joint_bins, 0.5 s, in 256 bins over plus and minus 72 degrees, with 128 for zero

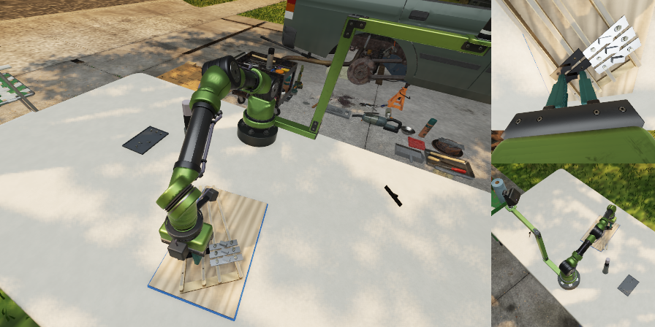R joints 3 60 28 55 -49 82 -13, 565 96 43, 0 0 -100, -18 98 0, 26. Camera 721 275 562, -66 -29 -69, -47 88 8

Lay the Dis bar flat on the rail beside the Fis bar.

128 127 128 127 128 130 127 70
